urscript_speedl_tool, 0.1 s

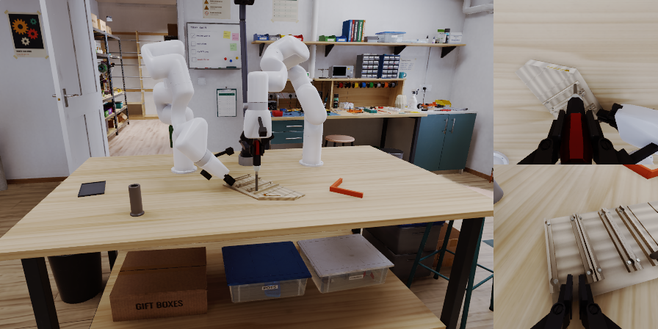R -74 450 1240, 61 70 36, 50 0 -87, 8. L 40 295 1156, 0 100 -2, -98 0 -17, 28. Camera 1245, 0 30 96, 100 0 0

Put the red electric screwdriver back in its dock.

speedl(in_tool([0.000, 0.000, 0.000, 0.00, 0.00, 0.00]), a=5) # right
rq_move(229) # right
speedl(in_tool([-0.002, 0.004, -0.009, 0.00, 0.00, 0.00]), a=5) # left
rq_move(255) # left
